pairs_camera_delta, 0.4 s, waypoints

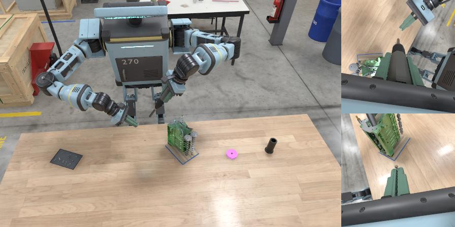R -181 55 1310, 73 54 42, -17 74 -65, 2. L -27 -77 1167, -47 58 67, -36 -82 45, 31. Base. Camera 1191, 0 -69 -72

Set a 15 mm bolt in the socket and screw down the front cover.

R: position x=+48 y=-27 z=-19 rotation rx=-2.8 ry=+0.0 rz=-6.3 grip=-2 | L: position x=-2 y=+0 z=+0 rotation rx=+0.0 ry=-0.2 rz=+0.3 grip=-31 | base forward=+0 left=+0 turn_left=+0.0
